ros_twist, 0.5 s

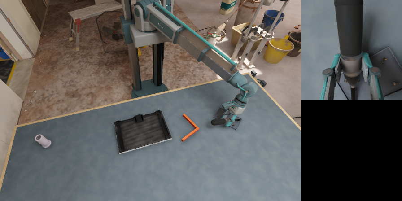R 812 263 51, 20 -35 -92, -98 -10 -17, 34. Base. Camera 1177 -277 909, -59 14 -79, 27 96 -3

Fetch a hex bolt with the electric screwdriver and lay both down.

twist: {linear: {x: 0.003, y: 0.011, z: -0.004}, angular: {x: 0.02, y: -0.01, z: 0.06}}
gripper: {position: 0.024}
cmd_vel: {linear: {x: 0.000, y: 0.000}, angular: {z: 0.000}}
